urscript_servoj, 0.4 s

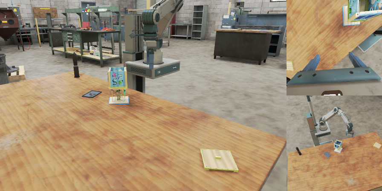R joints 20 45 -54 82 37 71 55, 415 -453 1006, 0 0 -100, -74 67 0, 96. Torso joints 507. Base. Camera 1104 -1251 1231, -63 69 -35, 74 68 0
servoj([0.3437, 0.7836, -0.9397, 1.4338, 0.6431, 1.2473, 0.9611])
rq_move(33)
set_torso([0.507])
set_base([0.000, 0.000, 0.0000])

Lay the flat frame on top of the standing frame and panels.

servoj([0.3401, 0.7828, -0.9399, 1.4352, 0.6426, 1.2467, 0.9638])
set_base([0.122, 0.000, -0.0002])
